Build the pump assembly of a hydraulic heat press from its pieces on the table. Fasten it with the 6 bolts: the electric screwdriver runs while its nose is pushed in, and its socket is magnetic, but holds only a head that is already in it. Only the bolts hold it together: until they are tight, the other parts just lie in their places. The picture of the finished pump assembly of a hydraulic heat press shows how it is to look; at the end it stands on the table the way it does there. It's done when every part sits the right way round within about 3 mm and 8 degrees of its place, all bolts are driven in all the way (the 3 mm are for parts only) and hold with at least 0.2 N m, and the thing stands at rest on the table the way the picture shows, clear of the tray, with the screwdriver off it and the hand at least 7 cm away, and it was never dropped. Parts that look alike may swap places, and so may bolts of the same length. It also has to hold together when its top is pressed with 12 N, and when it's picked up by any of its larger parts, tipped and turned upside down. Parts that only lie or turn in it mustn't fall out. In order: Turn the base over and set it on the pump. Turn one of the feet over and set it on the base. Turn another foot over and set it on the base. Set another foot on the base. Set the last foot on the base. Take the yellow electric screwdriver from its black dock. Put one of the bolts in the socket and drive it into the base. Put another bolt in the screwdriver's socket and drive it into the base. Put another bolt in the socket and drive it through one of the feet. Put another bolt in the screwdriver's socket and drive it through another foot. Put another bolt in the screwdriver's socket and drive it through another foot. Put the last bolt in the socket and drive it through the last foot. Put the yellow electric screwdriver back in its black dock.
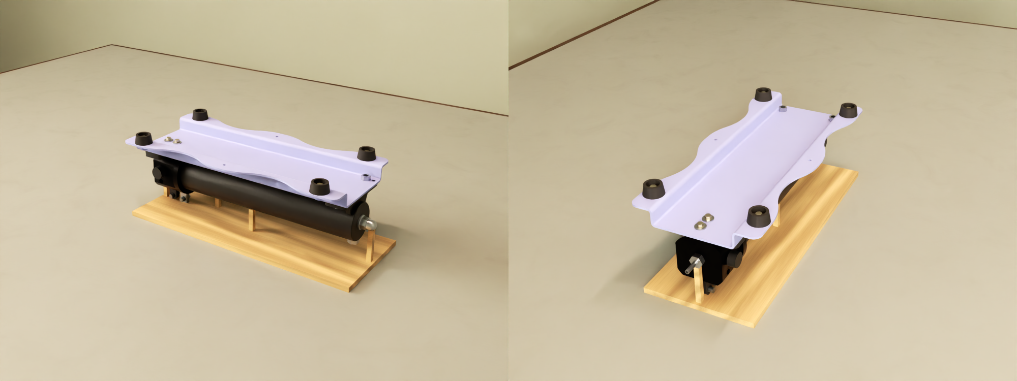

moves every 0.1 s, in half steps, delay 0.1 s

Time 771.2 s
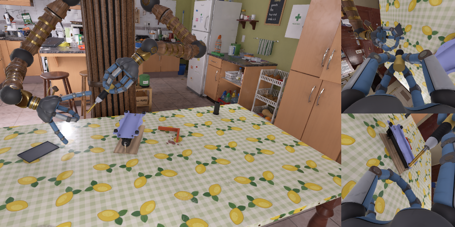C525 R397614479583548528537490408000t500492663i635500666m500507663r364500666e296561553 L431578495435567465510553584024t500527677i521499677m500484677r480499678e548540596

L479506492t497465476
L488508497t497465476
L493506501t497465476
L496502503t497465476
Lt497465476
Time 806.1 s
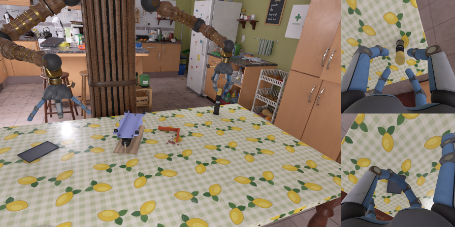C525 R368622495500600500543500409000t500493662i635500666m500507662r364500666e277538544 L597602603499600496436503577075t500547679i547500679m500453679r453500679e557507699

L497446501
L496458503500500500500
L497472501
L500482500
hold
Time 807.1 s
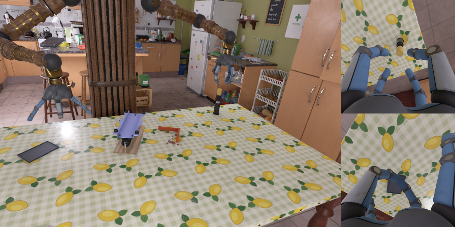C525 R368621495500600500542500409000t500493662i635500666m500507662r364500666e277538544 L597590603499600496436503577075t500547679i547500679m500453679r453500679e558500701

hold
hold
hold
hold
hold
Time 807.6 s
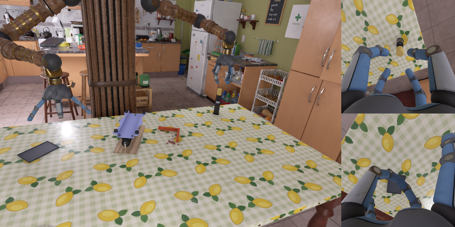C525 R368621495500600500543500409000t500493662i635500666m500507662r364500666e277538544 L597590603499600496436503577075t500547679i547500679m500453679r453500679e558500701

done
